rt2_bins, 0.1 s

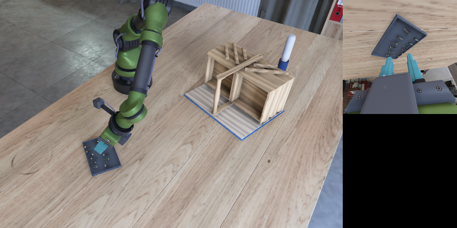R 192 -361 829, -53 -17 -83, 24 -97 4, 34. Camera 708 -728 1533, -41 59 -69, 82 57 1

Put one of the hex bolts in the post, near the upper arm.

0 129 128 126 125 136 138 162
